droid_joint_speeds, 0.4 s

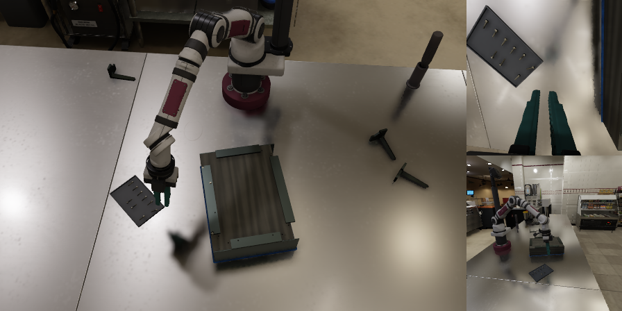R joints 21 49 74 -17 56 -31, 500 -199 100, 14 -9 -99, 5 100 -9, 13. Camera 981 36 1108, -54 -5 -84, -8 100 0

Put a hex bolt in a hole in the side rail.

[0.17, 0.00, 0.21, 0.06, -0.29, 0.63, 0.84]
